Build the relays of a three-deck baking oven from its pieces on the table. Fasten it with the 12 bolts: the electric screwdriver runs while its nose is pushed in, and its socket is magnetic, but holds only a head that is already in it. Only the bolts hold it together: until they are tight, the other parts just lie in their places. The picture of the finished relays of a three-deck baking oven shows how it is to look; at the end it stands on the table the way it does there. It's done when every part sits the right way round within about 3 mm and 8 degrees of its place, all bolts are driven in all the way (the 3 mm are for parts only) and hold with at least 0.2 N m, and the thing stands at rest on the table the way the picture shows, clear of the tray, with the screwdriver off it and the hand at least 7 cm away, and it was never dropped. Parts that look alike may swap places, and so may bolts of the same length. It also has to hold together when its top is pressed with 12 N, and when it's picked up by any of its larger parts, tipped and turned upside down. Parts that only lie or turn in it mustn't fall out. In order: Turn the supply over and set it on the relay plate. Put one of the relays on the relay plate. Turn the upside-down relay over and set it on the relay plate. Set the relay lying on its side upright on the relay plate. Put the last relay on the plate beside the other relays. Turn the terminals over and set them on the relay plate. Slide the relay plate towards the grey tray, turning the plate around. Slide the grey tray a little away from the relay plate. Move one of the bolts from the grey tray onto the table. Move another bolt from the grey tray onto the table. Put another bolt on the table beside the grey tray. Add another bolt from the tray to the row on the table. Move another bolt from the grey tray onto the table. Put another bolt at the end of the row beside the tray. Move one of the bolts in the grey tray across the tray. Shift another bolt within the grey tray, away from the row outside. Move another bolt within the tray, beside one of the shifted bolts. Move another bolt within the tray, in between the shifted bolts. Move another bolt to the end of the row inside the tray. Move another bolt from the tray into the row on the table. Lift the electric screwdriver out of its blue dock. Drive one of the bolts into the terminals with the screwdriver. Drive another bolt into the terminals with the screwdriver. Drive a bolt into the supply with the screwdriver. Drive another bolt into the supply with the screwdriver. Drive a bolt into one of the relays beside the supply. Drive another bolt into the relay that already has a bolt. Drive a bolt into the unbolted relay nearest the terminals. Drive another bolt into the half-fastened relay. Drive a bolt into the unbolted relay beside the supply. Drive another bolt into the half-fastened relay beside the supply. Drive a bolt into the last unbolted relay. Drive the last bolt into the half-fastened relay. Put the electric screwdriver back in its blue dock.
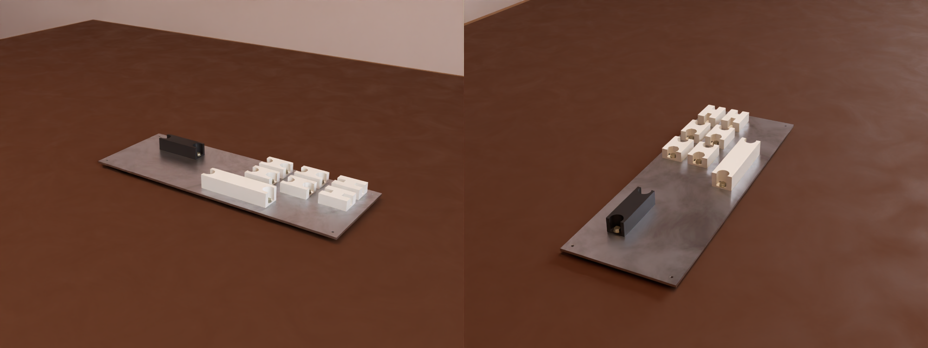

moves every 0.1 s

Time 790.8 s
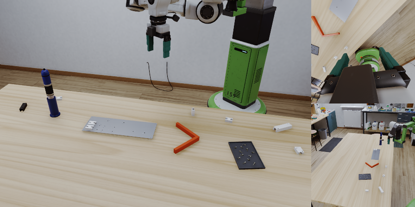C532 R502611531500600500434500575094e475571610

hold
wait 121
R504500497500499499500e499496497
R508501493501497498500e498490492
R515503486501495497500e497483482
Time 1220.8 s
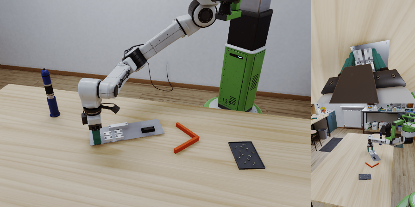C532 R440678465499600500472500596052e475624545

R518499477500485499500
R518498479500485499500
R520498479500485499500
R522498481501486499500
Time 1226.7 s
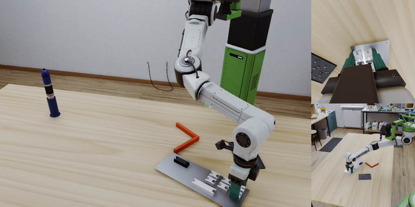C532 R567678399501600499440500420052e530606476

hold
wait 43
R500499500501500501500
hold
hold
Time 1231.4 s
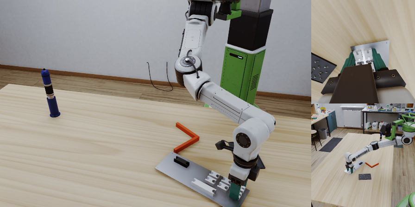C532 R567678399500600500440500420052e530606476

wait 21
R500499501
hold
R500500502
R501500503
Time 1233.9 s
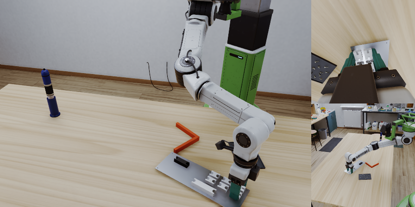C532 R567678399501600499440500420052e530606476

R501500503500500500500
R501499503
R501500502
R501500501
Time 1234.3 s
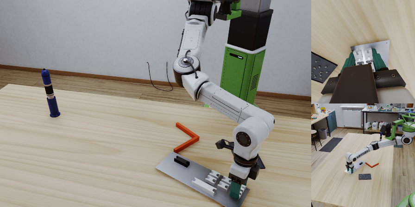C532 R567678400501600499440500420052e529607477

R501500501
hold
hold
R501500501
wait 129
R501500501500500500514
R501500501500500500510
hold
hold
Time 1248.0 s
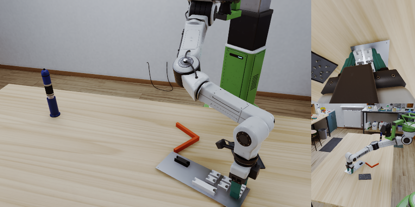C532 R567678400501600499441500420052e529607477

hold
hold
hold
R500497500
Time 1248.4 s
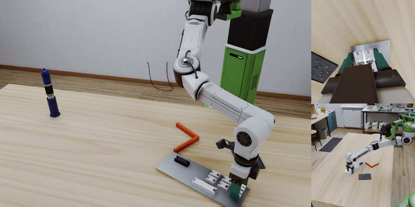C532 R568678400501600499440500420062e529607477

R500493500
R500484500
R500477500
R500472500e492486497
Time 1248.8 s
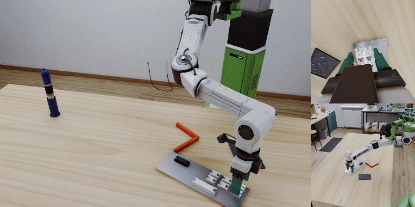C532 R568671400501600499440500420062e527605477

R500472500
R499477500
R500484500
R500492501
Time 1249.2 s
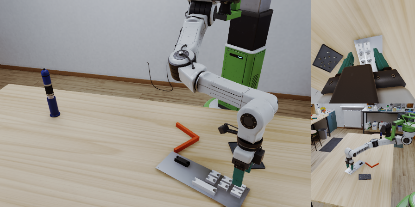C532 R568663400501600499440500420062e525600476

hold
R500499500
hold
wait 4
B498500500
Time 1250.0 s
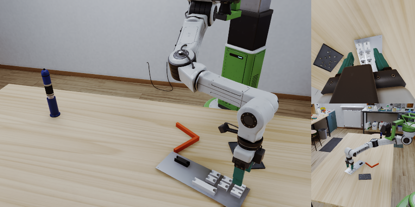C532 R568662400501600499440500420062e525600476

B489501500
B476502500
B464503500
B454504500
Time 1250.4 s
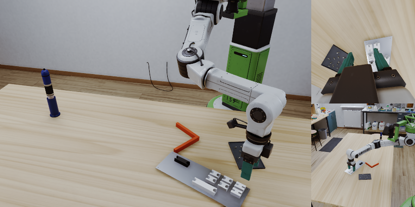C532 R578662408501600499440500420062e533600482

B447505500
B442506500
B441506500
B444505500
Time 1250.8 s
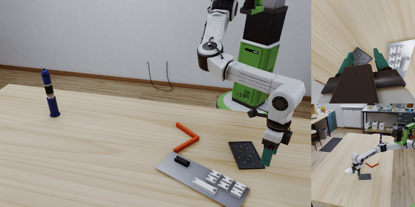C532 R598662423501600499440500420062e553600496

B450504500
B459504500
B472503500
B486501500
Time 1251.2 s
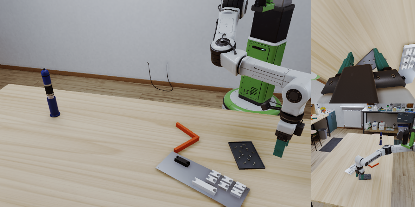C532 R611662432501600499440500420062e567600507

hold
hold
hold
hold
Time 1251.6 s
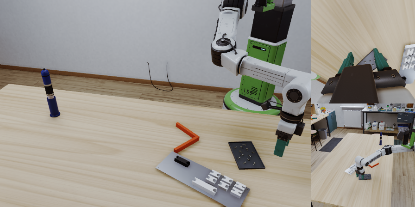C532 R611662432501600499440500420062e568600507

hold
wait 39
R500500500500500500460
R498500501500503500460
R495500502500508500460
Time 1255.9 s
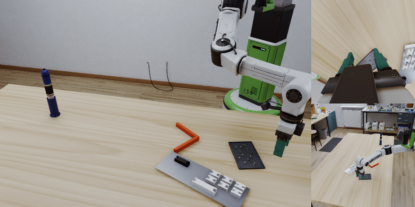C532 R610662432501600499439500421062e567600507

R490501502500515500500
R486503503500522500500
R483505504501529500460
R483508505501534500465e490509507
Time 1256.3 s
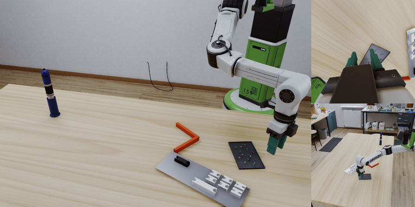C532 R605664433501600500418500443036e564603510

R483512504500534500500
R486514503500532500500
R491514502500526500500
R494512502500519501500
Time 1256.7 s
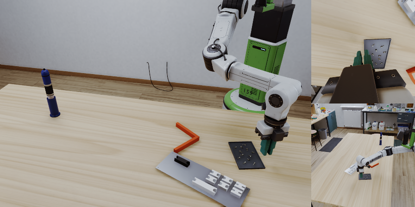C532 R599669435500600500401500485010e562608512

R497509501500511501500
R499506501500505500500
R500503500
R500501500
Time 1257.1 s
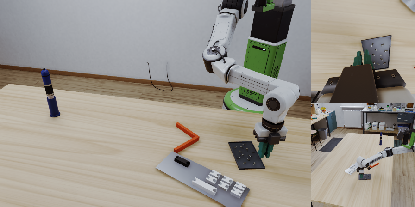C532 R598672435500600500400500496010e562610513

hold
hold
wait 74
R500501502
R499503505
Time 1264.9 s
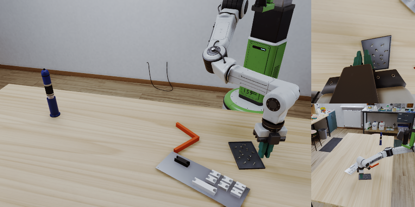C532 R598672435500600500400500495010e562610513

R499506508
R499508509
R500509509e494504505
R500510508
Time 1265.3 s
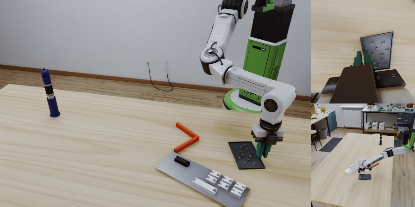C532 R598676439500600500400500495010e560613516

R500509506
R500509504
R500506501
R500505499
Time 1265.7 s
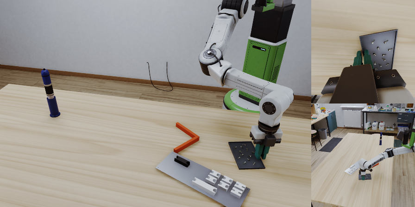C532 R598679440500600500400500495010e559615517

hold
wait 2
R500500500500500500490
hold
hold
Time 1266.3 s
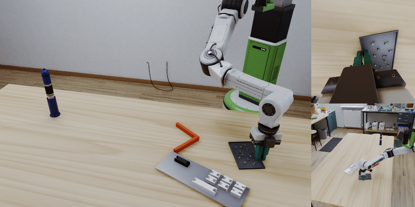C532 R598680440500600500400500495010e560615517

hold
hold
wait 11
R501499501500501500500
R501499501500502500500
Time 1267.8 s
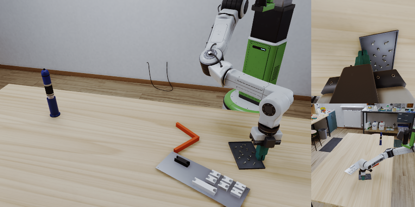C532 R598680440500600500400500496003e560615517

R503499502500504500500
R504499503500507500500
R506499504501509499500
R507499505501511499500
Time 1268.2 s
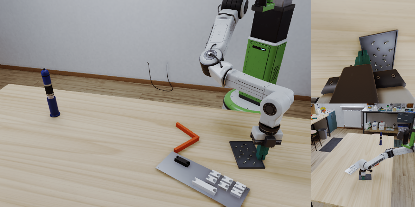C532 R599680440499600500400499501003e560616517

R509499506500513499500
R511499507501515500500
R512500507501517500500
R513501508501518499500
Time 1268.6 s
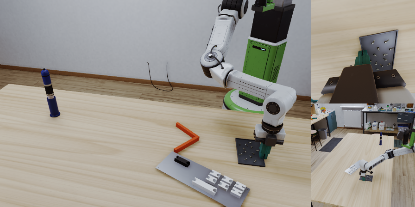C532 R602680442499600499402499519003e561618518

R514501509501519499500e503506502
R514501509502519499500
R514501508502518499500
R514501507501518499500
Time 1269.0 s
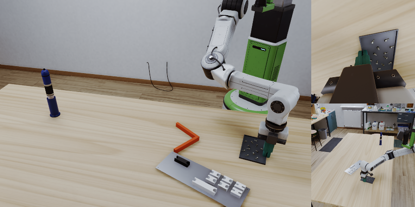C532 R606680444499600500409499541003e563620518

R513501507501517499500
R512500507500515499500
R511500507501514498500
R510500505501512498500
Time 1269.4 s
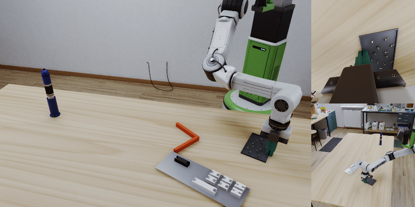C532 R610680446499600499418500557003e564623519

R508500504501510499500
R507500504501508499500
R505500503500506499500
hold
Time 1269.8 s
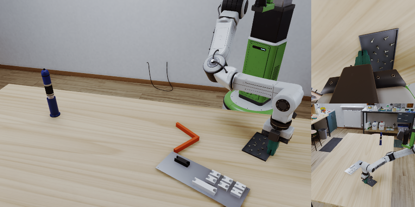C532 R611680447500600500424500565003e565624520

R503500502
R503500502501502500500
hold
hold
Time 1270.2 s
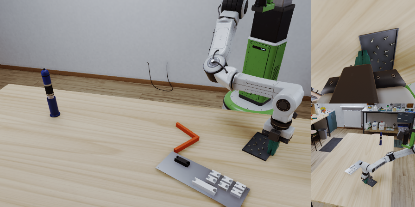C532 R611680447499600500424499565003e566624520

hold
hold
hold
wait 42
R502500501500502499514
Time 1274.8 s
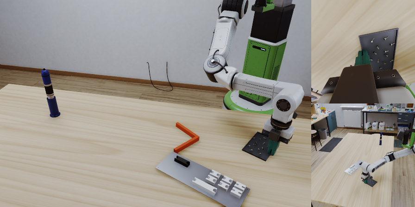C532 R611680447499600500424499565003e566624520

R502500501500502499506
hold
hold
hold
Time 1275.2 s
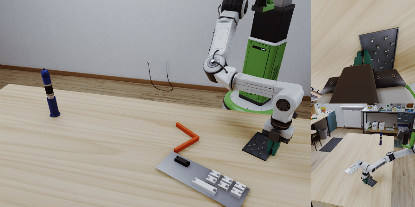C532 R612680447500600500425500566008e566624520

hold
hold
R501498501
R501495501
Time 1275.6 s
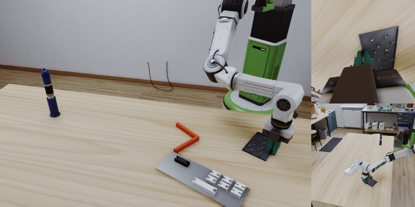C532 R612680448500600500425500567008e566624520

R500490501
R499485503500500500540e494493498
R497479510500500500540
R494475518500500500540
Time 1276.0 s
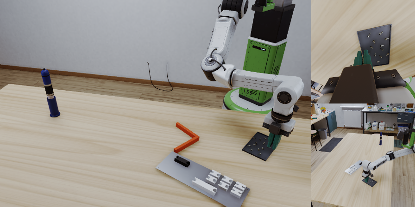C532 R611672450500600500425500566008e563622520

R492477524500500500540e479500510
R491481525501500500540e474494508
R492488521501500500540e477491506
R495494515501500500540
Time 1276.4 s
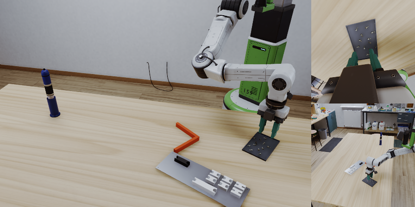C532 R608666460500600500425500566042e554621524

R498498508500500500540e493496502
R499500503500500500540
R499499500500500500539
hold
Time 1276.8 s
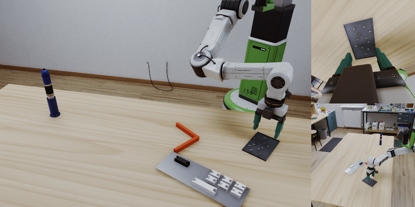C532 R608666461500600500425500566078e551620525

hold
hold
hold
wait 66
R500500500500501500460
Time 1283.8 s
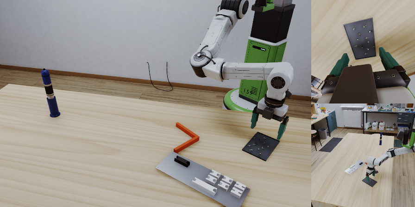C532 R608666461500600500425500566094e552620524

R499501498500503499460
R497501494501507497460
R494502489501513495460
R491503485502519493460
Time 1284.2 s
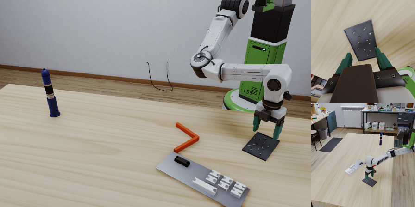C532 R606666458506600501435503576067e552621525

R489505481503525490460
R488508478504529489460
R488512479505530489460e504505501
R490514482506528489466
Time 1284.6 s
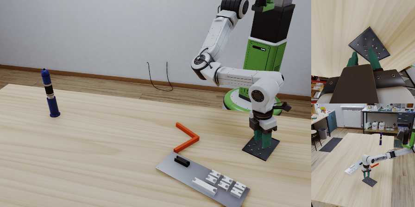C532 R601671449522598502473504596031e554624526

R492514486505523491500
R494512490504518494500
R497508494503511496500
R499505497501505498500
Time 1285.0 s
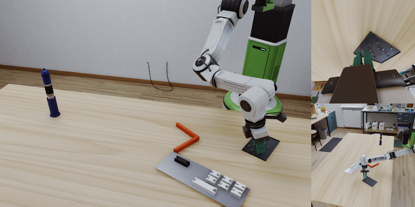C532 R599675445531595502495500600011e556626526

R499502499500502499500
hold
hold
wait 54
R501500500
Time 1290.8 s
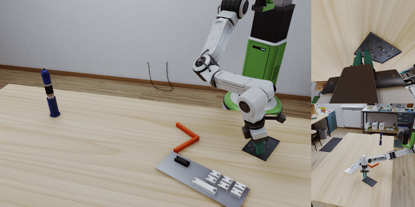C532 R599675445531595501496500600011e556626526

R503500501
R506501501
R508502501
R508504501
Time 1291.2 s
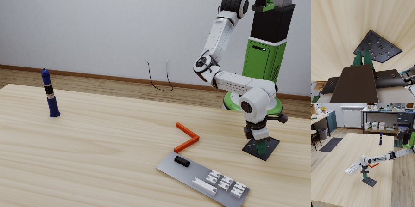C532 R601676445531595501496500600011e557627526

R505506500
R503507499
R502505499
hold
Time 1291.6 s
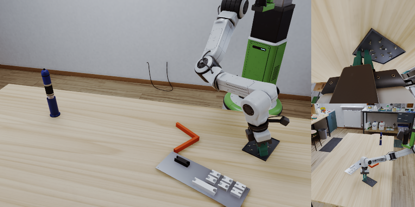C532 R603679445531595501496500600011e558627526

hold
R499500500500500501496
hold
R500500501500500500500
